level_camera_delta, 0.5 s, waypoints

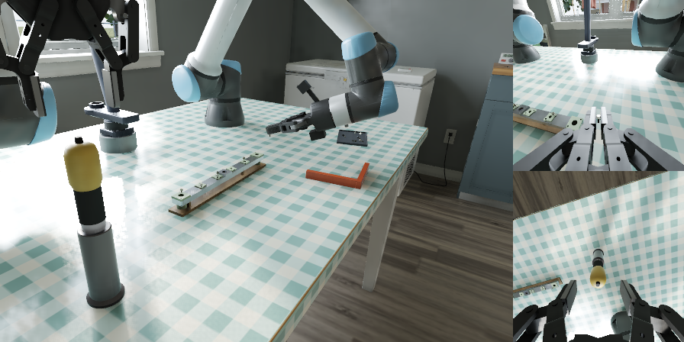R -176 66 345, 0 100 0, -75 0 -67, 63. L 60 247 877, -90 36 25, 28 4 96, 6. Camera 342, 1 39 92, 100 -3 0

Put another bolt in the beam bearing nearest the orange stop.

R500500500500500500500 L468524471511490520494
